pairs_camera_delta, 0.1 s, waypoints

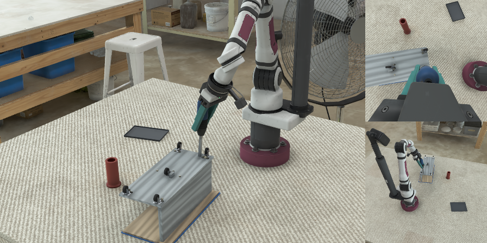R 52 9 1581, -31 70 64, 68 -31 66, 33. Camera 887, -3 -91 -41

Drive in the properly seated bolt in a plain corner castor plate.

rotation rx=-0.3 ry=+0.3 rz=-0.6 grip=-10
